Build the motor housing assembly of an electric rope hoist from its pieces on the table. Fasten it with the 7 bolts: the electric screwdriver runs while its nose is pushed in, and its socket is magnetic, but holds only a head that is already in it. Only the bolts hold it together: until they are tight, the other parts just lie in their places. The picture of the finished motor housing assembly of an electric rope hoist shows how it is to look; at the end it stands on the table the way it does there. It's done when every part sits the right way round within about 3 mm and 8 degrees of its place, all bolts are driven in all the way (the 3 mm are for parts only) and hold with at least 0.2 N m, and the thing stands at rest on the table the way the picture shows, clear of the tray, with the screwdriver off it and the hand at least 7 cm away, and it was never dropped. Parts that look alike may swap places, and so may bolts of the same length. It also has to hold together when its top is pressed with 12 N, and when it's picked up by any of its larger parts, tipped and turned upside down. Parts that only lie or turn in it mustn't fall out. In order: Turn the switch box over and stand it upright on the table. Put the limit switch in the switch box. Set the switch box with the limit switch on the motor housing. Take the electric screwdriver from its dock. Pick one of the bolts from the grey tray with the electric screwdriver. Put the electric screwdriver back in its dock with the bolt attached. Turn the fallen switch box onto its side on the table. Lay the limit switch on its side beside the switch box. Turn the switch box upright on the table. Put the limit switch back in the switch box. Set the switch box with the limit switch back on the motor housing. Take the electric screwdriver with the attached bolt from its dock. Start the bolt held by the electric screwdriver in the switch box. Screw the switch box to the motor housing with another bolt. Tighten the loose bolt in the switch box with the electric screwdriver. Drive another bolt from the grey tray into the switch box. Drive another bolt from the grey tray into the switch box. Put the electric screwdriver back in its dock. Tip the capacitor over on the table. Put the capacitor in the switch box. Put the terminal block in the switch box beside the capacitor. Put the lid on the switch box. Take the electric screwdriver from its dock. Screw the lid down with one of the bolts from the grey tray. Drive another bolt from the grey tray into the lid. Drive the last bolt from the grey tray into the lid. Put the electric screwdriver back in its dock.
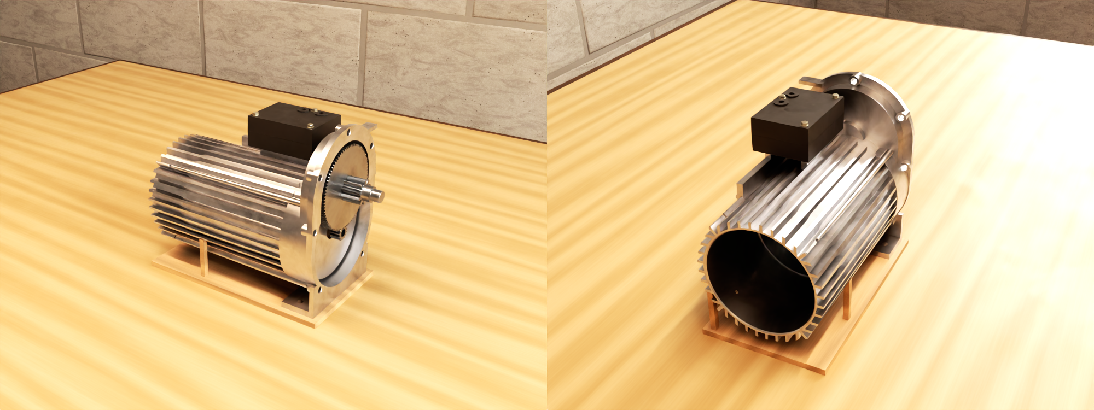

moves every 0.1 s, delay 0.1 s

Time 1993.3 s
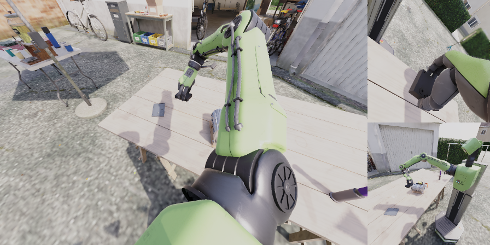C550 R502603383480598501451491414053t515513624i524580625m506580625r490543556e539527345 E452550

R500480499e500478500
R500474499e500472500
R500473499e500471500
R500474499e500471500
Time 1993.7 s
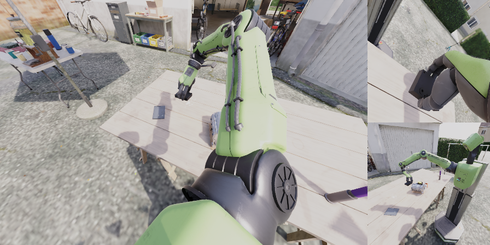C550 R502602384480598501451491414053t515513624i524580625m506580625r490543556e539528345 E452550

R500477500e500472501
R500483500e500477501
R500491499
hold
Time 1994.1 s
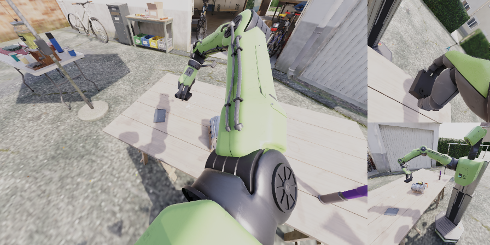C550 R501603384480598501451491413053t515513624i524580625m506580625r490543556e539527345 E452550

hold
hold
R500499500
hold
hold
